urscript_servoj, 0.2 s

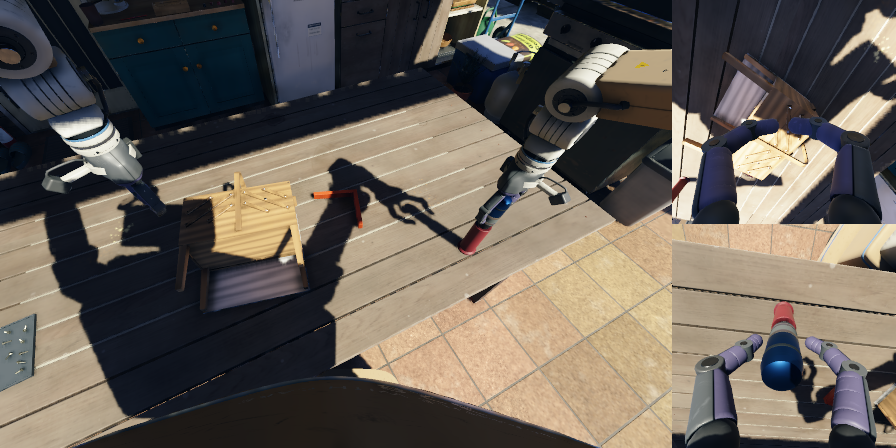R joints 99 30 -126 68 -62 18 10, 474 -355 159, 0 0 -100, -50 87 0, 50, tips 0 -34 146, 0 33 147. L joints 114 41 -120 95 -74 16 15, 417 342 251, 0 0 -100, 61 79 1, 9, tips 0 13 130, 0 -13 130. Torso joints 566. Base. Head 0 55. Camera 91 0 664, 57 0 -82, 0 -100 0
servoj([1.7272, 0.5301, -2.2035, 1.1818, -1.0885, 0.3223, 0.1703]) # right
rq_move(154) # right
set_thumb([0.000, -0.034, 0.146]) # right
set_index([0.000, 0.033, 0.147]) # right
servoj([1.9916, 0.7112, -2.1007, 1.6586, -1.2882, 0.2807, 0.2537]) # left
rq_move(236) # left
set_thumb([0.000, 0.013, 0.130]) # left
set_index([0.000, -0.013, 0.130]) # left
set_torso([0.566])
set_base([0.000, 0.000, 0.0000])
set_head([0.0004, 0.9591])

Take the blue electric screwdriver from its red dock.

servoj([1.6887, 0.5213, -2.2049, 1.1574, -1.0627, 0.3105, 0.1661]) # right
rq_move(169) # right
set_thumb([0.000, -0.029, 0.145]) # right
set_index([0.000, 0.026, 0.146]) # right
set_base([0.000, 0.000, 0.0005])
